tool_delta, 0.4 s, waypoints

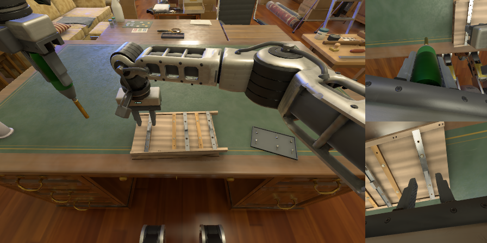R -117 377 316, 0 100 1, -100 0 -4, 36. L -287 201 300, 0 100 0, 95 0 -31, 38. Base. Head 0 50. Camera 463, 0 77 64, 100 0 0

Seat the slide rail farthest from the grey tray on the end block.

R499499488500500500500 L500500499500500500462 E500500
